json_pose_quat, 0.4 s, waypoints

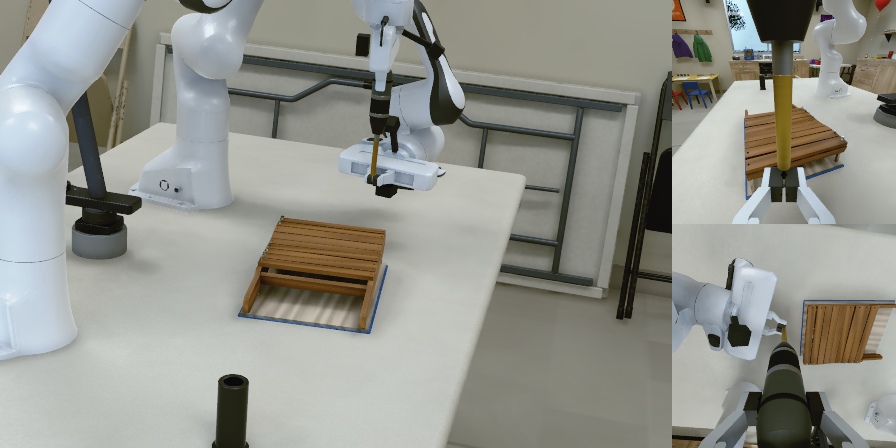R 461 216 338, 0 0 -100, 11 -99 0, 37. L 462 227 144, -21 -98 -7, -98 21 0, 2. Camera 830 -1692 751, -21 92 -34, 97 25 8
{"right": {"position": [0.461, 0.216, 0.338], "rotation": [0.002, -0.998, -0.057, -0.001], "gripper": 0.037}, "left": {"position": [0.462, 0.227, 0.144], "rotation": [0.530, 0.461, -0.569, 0.429], "gripper": 0.002}}

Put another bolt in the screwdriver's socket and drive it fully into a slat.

{"right": {"position": [0.461, 0.217, 0.338], "rotation": [-0.001, -0.999, -0.054, -0.007], "gripper": 0.001}, "left": {"rotation": [0.528, 0.461, -0.567, 0.431], "gripper": 0.017}}
